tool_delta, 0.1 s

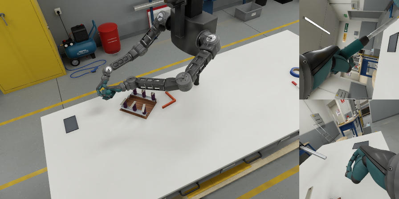R -447 1214 1242, 39 57 -72, -90 5 -44, 0, tips 18 38 106, 20 51 108, 7 44 67, -10 41 59. L -387 1059 1041, -49 48 -73, 83 50 -23, 0, tips 36 -63 103, 20 -36 69, 5 -35 68, -9 -33 62. Base. Camera 1340, -6 71 70, 100 8 0

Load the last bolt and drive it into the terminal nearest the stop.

R500498499503505498500t500504498i501498498m500500500r500500500 L502501504496502499500t499498499i501492488m500489491r500491492 B500500500
